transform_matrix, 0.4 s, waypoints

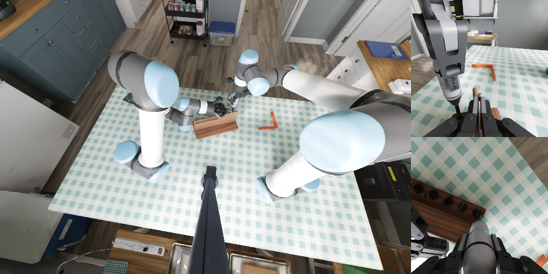R 482 -92 173, 1 1 -100, 73 -68 0, 35. L 414 -51 149, 24 -90 -38, -97 -26 0, 2. Camera -100 9 842, 42 6 -91, 15 -99 0
right matrix: 0.679 0.734 0.007 0.482 0.734 -0.679 0.009 -0.092 0.011 -0.001 -1.000 0.173; gripper: 0.035
left matrix: 0.096 -0.967 0.238 0.414 -0.362 -0.257 -0.896 -0.051 0.927 0.000 -0.375 0.149; gripper: 0.002

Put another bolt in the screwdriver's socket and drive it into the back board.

right matrix: 0.680 0.734 0.010 0.482 0.734 -0.680 0.008 -0.093 0.013 0.002 -1.000 0.170; gripper: 0.026
left matrix: 0.095 -0.967 0.237 0.415 -0.360 -0.255 -0.897 -0.051 0.928 0.000 -0.372 0.146; gripper: 0.000
